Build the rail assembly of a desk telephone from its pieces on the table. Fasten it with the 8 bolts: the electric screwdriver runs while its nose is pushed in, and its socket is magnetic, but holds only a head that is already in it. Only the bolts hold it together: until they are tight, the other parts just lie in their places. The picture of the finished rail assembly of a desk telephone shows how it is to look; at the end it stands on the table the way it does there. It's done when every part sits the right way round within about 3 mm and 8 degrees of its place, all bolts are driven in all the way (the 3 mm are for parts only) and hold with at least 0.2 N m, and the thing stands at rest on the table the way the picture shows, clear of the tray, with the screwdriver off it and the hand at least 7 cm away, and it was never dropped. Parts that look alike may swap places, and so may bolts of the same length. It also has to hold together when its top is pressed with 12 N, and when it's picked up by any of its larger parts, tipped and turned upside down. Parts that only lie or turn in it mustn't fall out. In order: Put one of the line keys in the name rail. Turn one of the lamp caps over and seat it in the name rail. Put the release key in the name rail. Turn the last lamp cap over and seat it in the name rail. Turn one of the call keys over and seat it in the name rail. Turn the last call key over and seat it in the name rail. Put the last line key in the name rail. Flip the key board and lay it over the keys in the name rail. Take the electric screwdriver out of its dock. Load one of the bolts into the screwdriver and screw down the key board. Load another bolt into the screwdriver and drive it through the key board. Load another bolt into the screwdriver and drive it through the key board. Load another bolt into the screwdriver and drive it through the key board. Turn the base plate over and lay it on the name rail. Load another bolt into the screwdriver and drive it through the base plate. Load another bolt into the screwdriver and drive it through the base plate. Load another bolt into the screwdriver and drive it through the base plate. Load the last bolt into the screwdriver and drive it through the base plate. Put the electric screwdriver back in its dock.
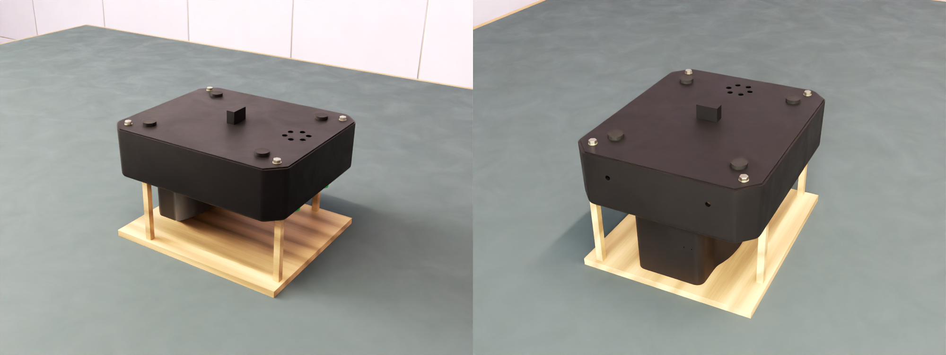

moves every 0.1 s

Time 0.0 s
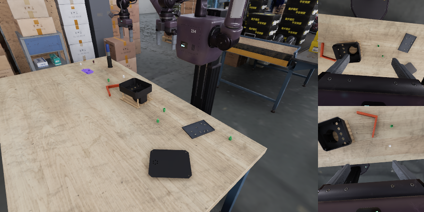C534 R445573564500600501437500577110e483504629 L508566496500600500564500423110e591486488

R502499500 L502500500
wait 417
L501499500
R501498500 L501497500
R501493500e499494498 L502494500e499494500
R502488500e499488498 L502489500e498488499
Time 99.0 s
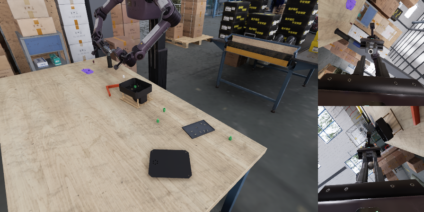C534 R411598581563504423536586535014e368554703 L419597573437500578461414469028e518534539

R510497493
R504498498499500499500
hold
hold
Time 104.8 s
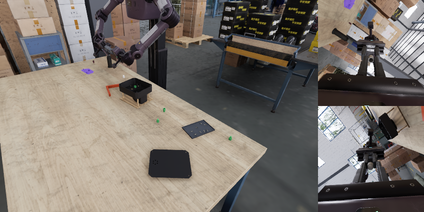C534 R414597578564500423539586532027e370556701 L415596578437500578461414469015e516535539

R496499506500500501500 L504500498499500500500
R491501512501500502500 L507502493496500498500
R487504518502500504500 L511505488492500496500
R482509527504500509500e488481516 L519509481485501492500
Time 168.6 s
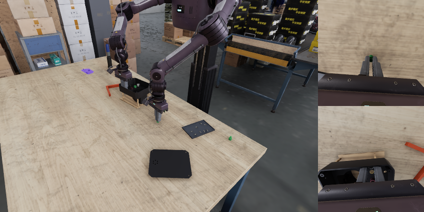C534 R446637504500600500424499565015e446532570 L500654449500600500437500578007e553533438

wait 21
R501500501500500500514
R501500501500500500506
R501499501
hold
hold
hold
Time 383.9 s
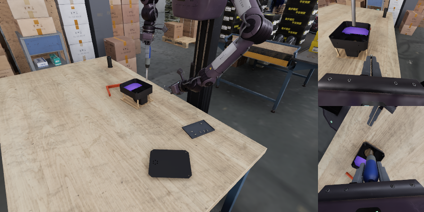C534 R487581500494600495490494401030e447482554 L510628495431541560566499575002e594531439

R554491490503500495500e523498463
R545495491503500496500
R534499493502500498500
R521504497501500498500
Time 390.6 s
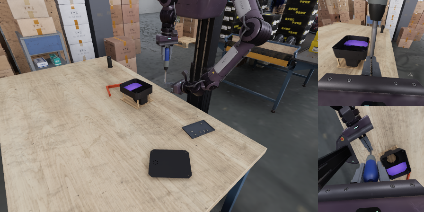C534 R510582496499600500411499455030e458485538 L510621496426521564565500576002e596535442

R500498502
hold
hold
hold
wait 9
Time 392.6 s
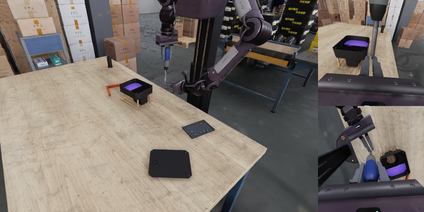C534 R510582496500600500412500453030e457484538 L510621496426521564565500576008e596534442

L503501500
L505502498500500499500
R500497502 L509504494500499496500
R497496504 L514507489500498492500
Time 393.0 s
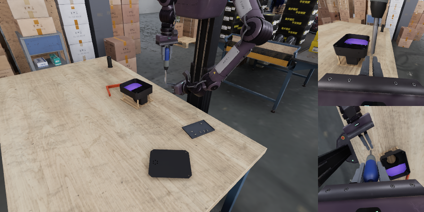C534 R510582496500600501412500453030e457484538 L513622494426523563565498576008e597534442

R490496508 L519510483500496485500
R482497513500501501500 L523512478500494478500
R474498519500502501500 L527514474500491471500
R468500524500502500500 L530515471499488467500
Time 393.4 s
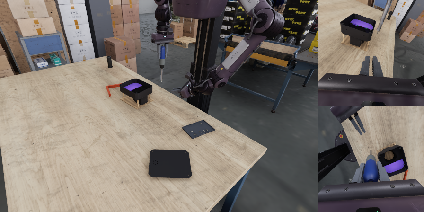C534 R502581501499600500411499454030e452483545 L523628484432546556553478582008e603525437

R465503526 L532515471498486466500
R462504527500502500500e482496536 L534515471497484466500
R461503527 L535515470496482468500
R462503527500502501500 L535514469494480470500
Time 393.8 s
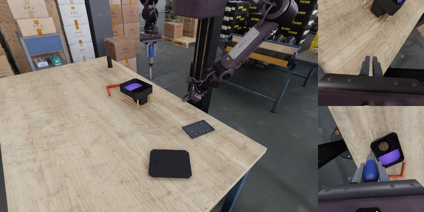C534 R486583512499600500410500456030e443482562 L538635470452579539515463592008e609514435

R465505526501502501500 L535513468492478471500
R470507522501502500500 L534512468491477472500
R479507515 L533512468489476474500
R487506509 L530513471488477477500
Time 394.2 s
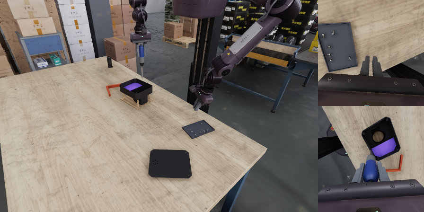C534 R472586521499600501409500459030e439483576 L553640456481597515468479593008e610512434

R494504504 L525513477490481482500
R499503502e501499499 L518513483492486488500
L511513490494492493500e489511498
L506511497497497496500
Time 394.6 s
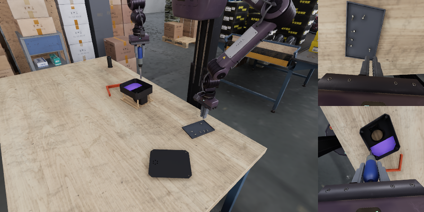C534 R471588521499600501409500459030e439483577 L562646447499600500446499584008e606516434

L502508500
L501506502
hold
hold
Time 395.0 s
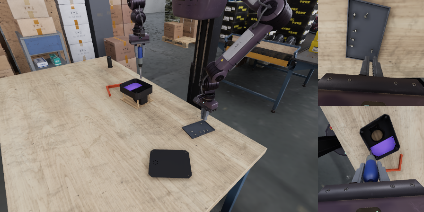C534 R471588521499600501409500459030e439483577 L562649447501600500446501584008e604518434

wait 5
L500499501
hold
hold
hold
hold
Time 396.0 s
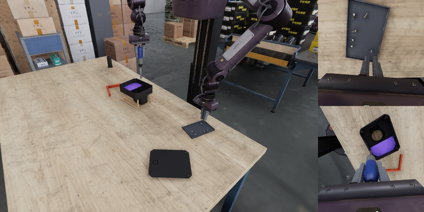C534 R471588521499600501409500459030e439483577 L562649447501600500446500584008e604518434

hold
hold
hold
hold
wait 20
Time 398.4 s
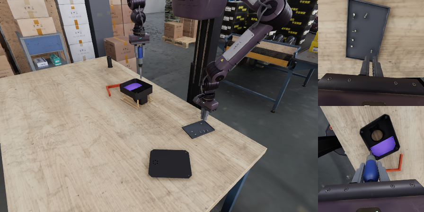C534 R471588521499600501409500459030e439483577 L562649447501600500446500584008e604518434

hold
hold
hold
hold
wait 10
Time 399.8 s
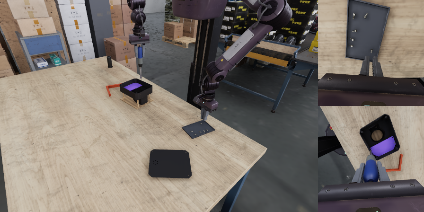C534 R471588521499600501409500459030e439483577 L562649447501600500446500584008e604518434

hold
hold
hold
hold
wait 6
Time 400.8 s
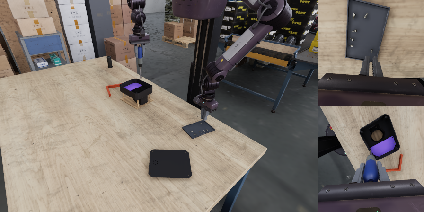C534 R471588521499600501409500459030e439483577 L562649447501600500446500584008e604518434

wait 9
R501500501 L500500501
R501502501 L499502500
R500505501 L498505500
R500510501 L498508500500499500500
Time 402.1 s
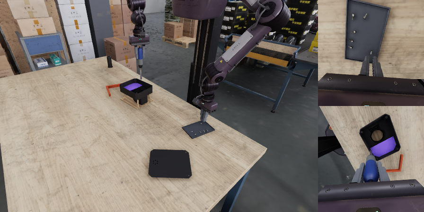C534 R471590521499600501409500459030e439484576 L562651447501600500446500584008e603519434

R500514501 L498510499
R500515501 L498510500
R500513501 L500508500
R501509501 L501504501
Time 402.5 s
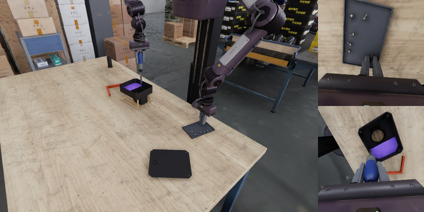C534 R471597521499600502409500459030e439488574 L561655446501600500445500584008e601522435

R501504501 L501501501
L501500501
R500499502
hold
hold
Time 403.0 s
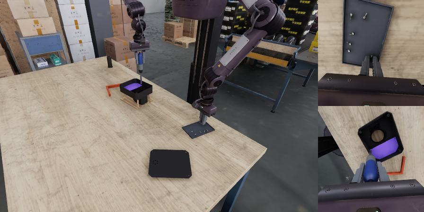C534 R471598521499600501409500459030e439489574 L561656446501600500445500584008e600522435

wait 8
R501500501
hold
R500500502
R500500502
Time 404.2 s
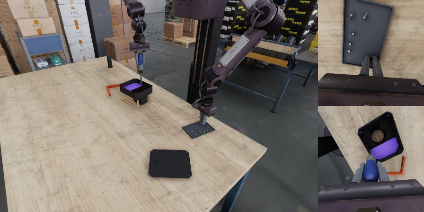C534 R471598521499600501409500459030e439489574 L561656446501600500445500584008e600522435

R501501501
R501501501
R501501501499500500500
hold
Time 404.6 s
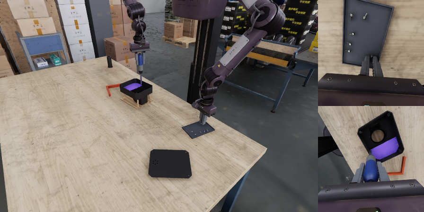C534 R471599521499600501409500459030e439490574 L561656446501600500445500584008e600522435

hold
hold
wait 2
R500499501
hold
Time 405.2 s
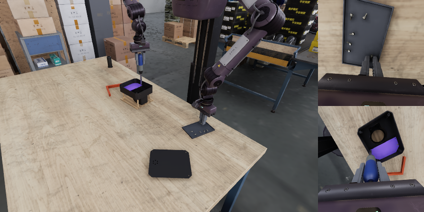C534 R471599521499600501409499459030e439490574 L561656446501600500445500584008e600522435

hold
L500500501
L500501501
hold
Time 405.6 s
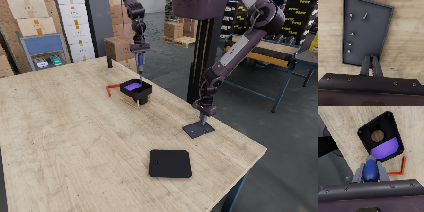C534 R471599521499600501409500459030e439490574 L561656446501600500445500584008e600522435

L501500501500500501497
hold
hold
L501500501500500499508
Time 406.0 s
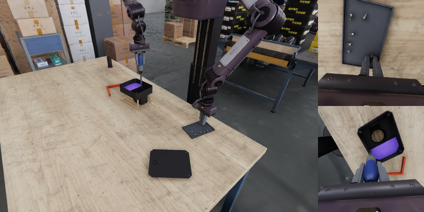C534 R471599521499600501409500459030e439490574 L561656446500600500445500584004e601522435

L500500502500500500497
hold
L500500501500500500500
hold
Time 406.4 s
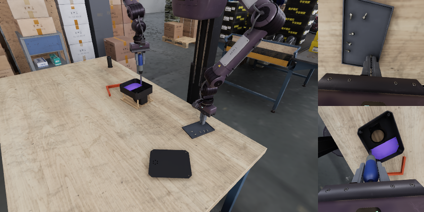C534 R471599521499600501409499459030e439490574 L561656446500600500445500584002e601522435

L500500501500500500508
hold
hold
hold
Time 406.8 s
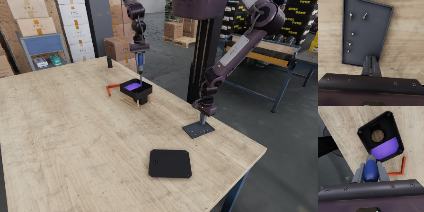C534 R471599521499600501409500459030e439490574 L561656446500600500445500584002e601522435

hold
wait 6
R502499498501500501500 L501498501
R505499494504500503500 L501495501
R506500492506500504500 L498489502500501501500
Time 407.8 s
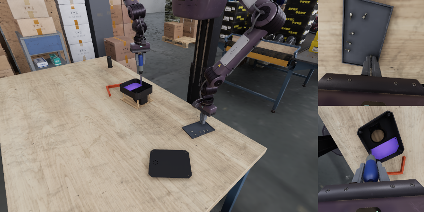C534 R472600520497600505409499459030e440490569 L561655446500600500445500584002e601522435

R507500491506500504500 L495484505502504503500
R505500493504500503500 L488480513504509506500
R503501497 L479479523507514511500
L470480532509520517500
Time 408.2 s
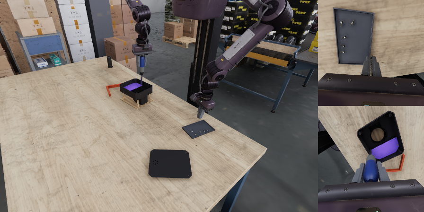C534 R473600517492599513409498459030e444491559 L555647451490599507457490590002e605517434

R500500501498500500500 L464482538510526521500
R499500503497500499500 L461484540510528525500
R497500505495500497500 L460484540509527528500
R496500506494500497500 L459483541506526530500e491508500
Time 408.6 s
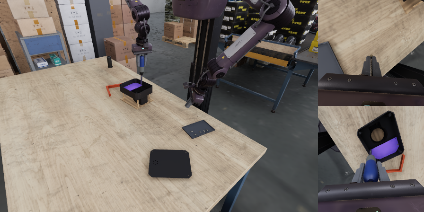C534 R473600518494599510409498459030e443491563 L539640468463588530504469595002e606517434

R496500507494500497500e494497520 L458482541504524531500
R496500507494500497500 L459482540503522533500e485517504
R497499506494500497500e495499521 L461482540501520534500
R498501505496500498500 L464483536499517532500e480521509
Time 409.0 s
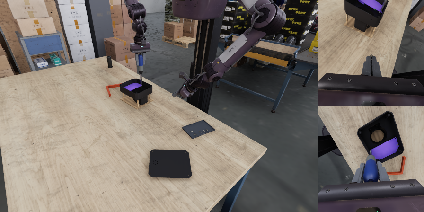C534 R471600521498600503409499459030e440489571 L520632485439562550550480584002e600524435

R500502503e498504507 L470486531499513527500
R500504501 L478489521499508520500
R501504501 L489495513500505511500
R501503501 L495496505500502506500
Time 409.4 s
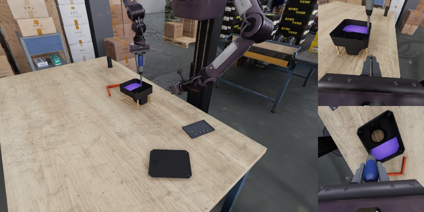C534 R471601521499600502409500459030e440490573 L510628495431542559565499576002e594531439

R501505501
hold
R501505501 L500500501
hold
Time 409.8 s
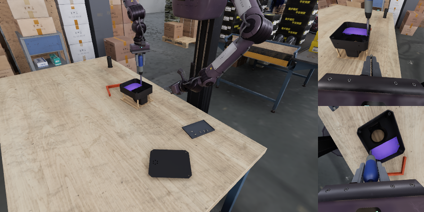C534 R471601521498600502409499459030e440490572 L510627495431541559565500576002e594532439

hold
R500505501
hold
hold
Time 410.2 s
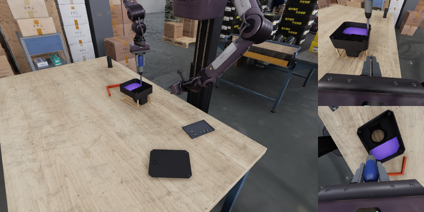C534 R471601521499600502409500459030e440490572 L510628495431541559565500576002e594532439

hold
hold
hold
R501504501
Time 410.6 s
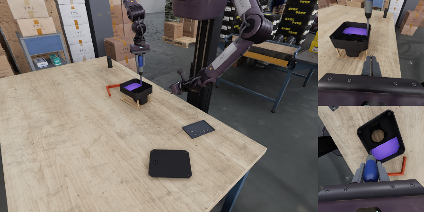C534 R471601521499600502409500459030e440491572 L510628495431541559565500576002e594532439

hold
hold
hold
hold
